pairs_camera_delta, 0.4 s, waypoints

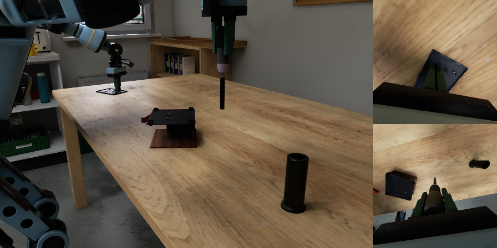R 85 -175 736, 2 95 31, 49 26 -83, 35. L -365 -185 1686, 2 95 31, -39 30 -87, 2. Base. Camera 356, -2 -95 -31

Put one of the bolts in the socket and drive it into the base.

R: position x=+0 y=-1 z=+0 rotation rx=+0.5 ry=+0.1 rz=-0.1 grip=-35 | L: position x=-1 y=-4 z=-2 rotation rx=-0.1 ry=+0.0 rz=+0.1 grip=-2 | base forward=+0 left=+0 turn_left=+0.0
